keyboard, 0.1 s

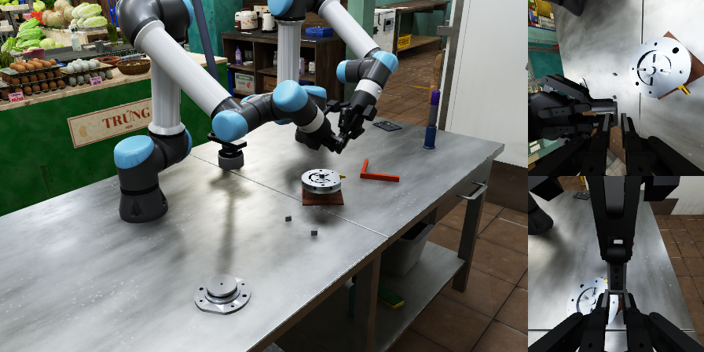R 187 476 1174, 50 71 50, 71 1 -71, 17. L 219 464 1204, -51 70 -49, 53 71 47, 14. Camera 673, -2 43 90, 100 4 0

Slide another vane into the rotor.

R> x17 L> x14
